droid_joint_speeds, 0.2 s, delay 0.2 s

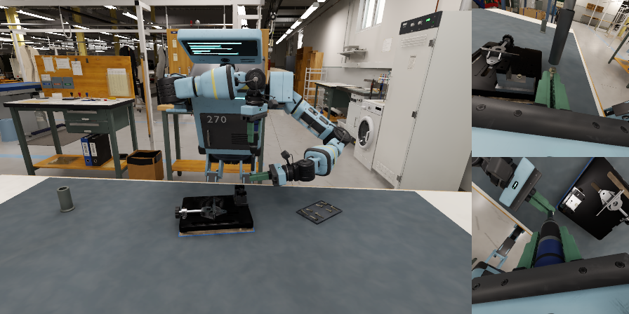R joints 124 -8 -82 81 96 -98 30, 418 127 1022, 0 0 -100, 86 -51 0, 31. L joints 47 55 -47 109 -42 43 -93, 416 128 861, 9 -98 -15, -100 -9 -1, 4. Torso joints 407. Base. Camera 1337 122 1271, -94 -6 -33, -7 100 1

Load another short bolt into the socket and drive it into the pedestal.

[-0.03, 0.05, -0.02, 0.08, -0.02, 0.02, 0.03, 1.00, 0.00, 0.00, 0.00, 0.00, 0.00, 0.00, 0.00, 1.00, 0.000, 0.000, 0.000, 0.00]
